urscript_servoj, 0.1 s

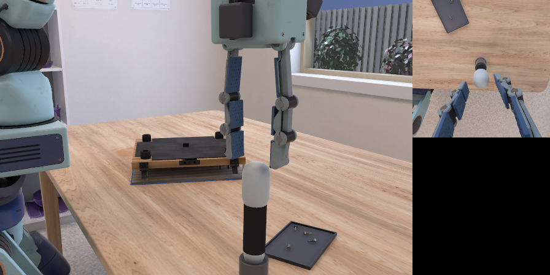R joints 49 30 -23 90 13 62 -92, 251 -481 248, 1 -1 -100, 30 -95 1, 54. Torso joints 352. Base. Camera -43 -867 375, 48 84 -24, 87 -50 -1
servoj([0.8541, 0.5297, -0.3979, 1.5692, 0.2296, 1.0801, -1.6127])
rq_move(155)
set_torso([0.352])
set_base([0.000, 0.000, 0.0000])

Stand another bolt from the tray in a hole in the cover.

servoj([0.8383, 0.5133, -0.3941, 1.5584, 0.2186, 1.1047, -1.6041])
